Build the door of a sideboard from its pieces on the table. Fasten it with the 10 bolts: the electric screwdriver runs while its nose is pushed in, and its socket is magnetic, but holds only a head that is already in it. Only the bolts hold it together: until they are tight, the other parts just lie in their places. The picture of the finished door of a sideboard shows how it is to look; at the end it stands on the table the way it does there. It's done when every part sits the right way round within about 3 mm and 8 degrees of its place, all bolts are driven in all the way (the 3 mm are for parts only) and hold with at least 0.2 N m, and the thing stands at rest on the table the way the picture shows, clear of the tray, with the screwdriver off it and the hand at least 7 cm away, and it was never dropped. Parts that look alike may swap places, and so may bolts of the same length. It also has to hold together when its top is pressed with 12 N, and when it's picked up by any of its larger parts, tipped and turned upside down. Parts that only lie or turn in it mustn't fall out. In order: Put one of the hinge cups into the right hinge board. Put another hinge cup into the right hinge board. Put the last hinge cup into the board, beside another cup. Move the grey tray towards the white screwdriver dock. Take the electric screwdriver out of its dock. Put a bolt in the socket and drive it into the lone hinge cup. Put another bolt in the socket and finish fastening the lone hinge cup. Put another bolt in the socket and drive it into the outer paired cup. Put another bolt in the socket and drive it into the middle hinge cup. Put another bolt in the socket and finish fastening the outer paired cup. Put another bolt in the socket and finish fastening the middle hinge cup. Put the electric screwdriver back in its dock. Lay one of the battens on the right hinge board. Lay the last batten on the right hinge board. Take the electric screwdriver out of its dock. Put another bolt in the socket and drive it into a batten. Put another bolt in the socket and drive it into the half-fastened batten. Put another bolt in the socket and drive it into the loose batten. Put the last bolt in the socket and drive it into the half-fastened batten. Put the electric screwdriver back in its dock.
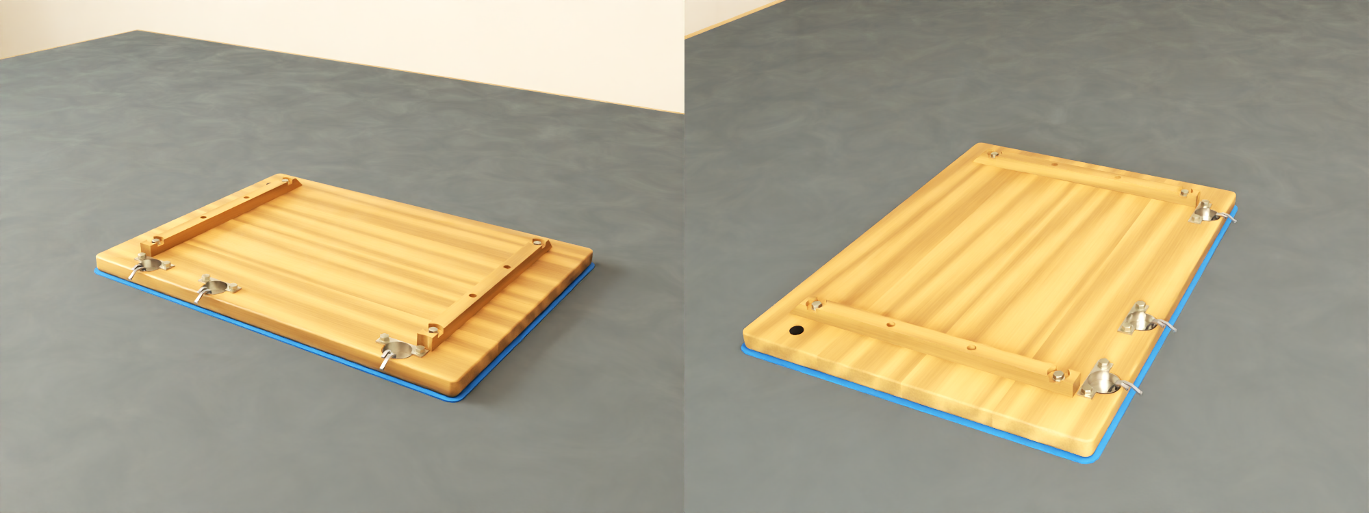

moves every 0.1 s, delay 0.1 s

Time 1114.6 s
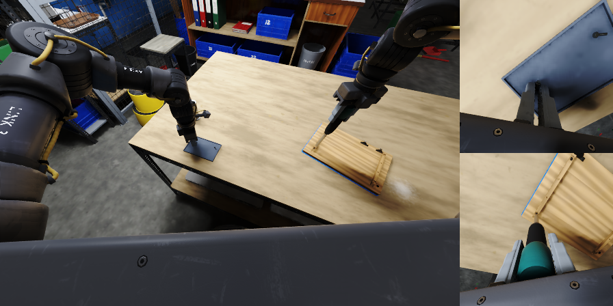C557 R592595346500600500600500507035e628509299 L458642356500600500529500404002e415538327

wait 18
L499499500
L499496500
L500492500
L503488499501500498500
L508486498502500495500
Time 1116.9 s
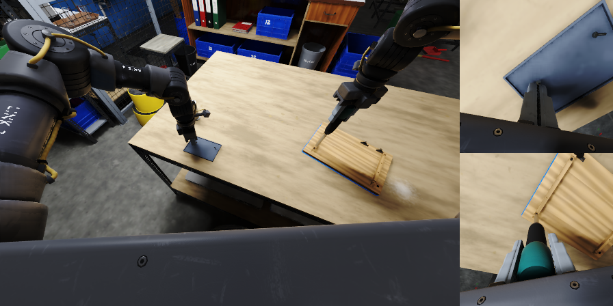C557 R592595346500600500600500507035e628509299 L458640356500600500529500404002e415536327

L516484497503500488500
L526482496505500481500
L536480495508500474500e459504488
L545478494510499468500
L550477493511499464500
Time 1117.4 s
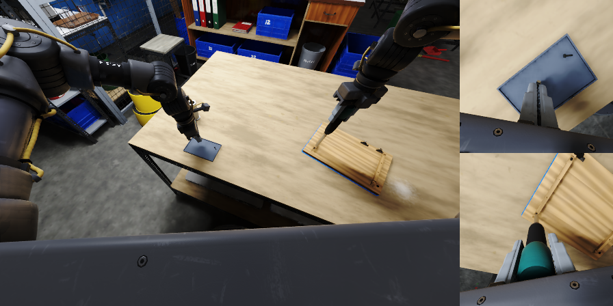C557 R592595346500600500600500507035e628509299 L470632354528595509529501404002e399537322

L551477493511500463500
L547479494511500466500
L541483494509500470500
L531488495507499477500
L521491496505499483500
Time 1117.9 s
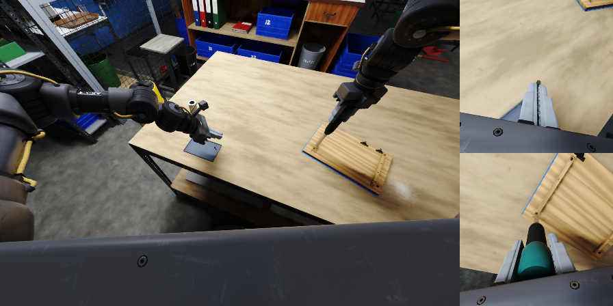C557 R592595346500600500600500507035e628509299 L492623351571567522529500404002e387553317

L511495497503500490500
L504498498
hold
hold
hold
